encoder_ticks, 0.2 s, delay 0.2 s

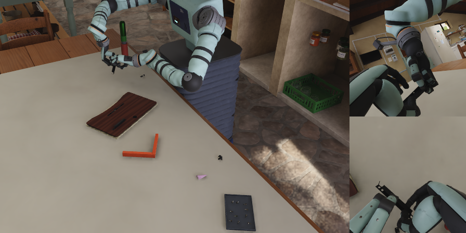R joints 84 38 -70 85 133 -111 142, 464 -37 120, -64 45 -62, 40 -50 -77, 0, tips 15 29 91, 16 44 92, 6 37 57. L joints 49 43 -65 122 -4 -59 113, 482 -12 124, 43 -56 -71, -78 16 -60, 10, tips 14 -23 90, 15 -55 91, 6 -36 62. Torso joints 206. Base. Camera 1004 1551 1003, -39 -70 -59, -88 48 0
3002,2483,1252,3015,3560,787,3663,0,15,29,91,16,44,92,6,37,57,2604,2534,1312,3437,2004,1379,3337,10,14,-23,90,15,-55,91,6,-36,62,206,0,0,2048

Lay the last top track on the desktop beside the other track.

3003,2483,1252,3016,3561,787,3664,0,15,32,89,17,41,90,6,37,57,2603,2597,1333,3525,2056,1343,3335,10,14,-23,90,15,-55,91,6,-36,62,206,0,0,2048
